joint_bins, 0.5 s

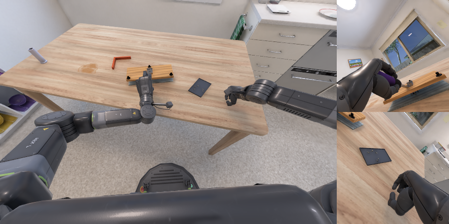R joints 77 75 -90 116 44 -55 63, 471 -353 57, 0 1 -100, 99 -12 0, 1, tips 17 36 106, 18 59 108, 7 44 74, -10 40 66, -21 39 60. L joints 63 27 -93 101 -41 -84 107, 588 68 129, 87 2 -48, -48 -10 -87, 19, tips 15 -26 123, 23 -57 124, 5 -64 125, -11 -43 56, -22 -42 51. Torso joints 243. Base. Head -3 53. Camera 108 -6 557, 53 -3 -85, -6 -100 0

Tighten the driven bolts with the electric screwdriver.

128 128 128 128 128 128 128 2 128 128 128 128 128 128 128 128 128 128 128 128 128 128 128 131 137 125 128 125 145 134 12 128 128 128 129 127 129 128 128 128 128 128 128 128 128 128 128 128 128 128 128 128
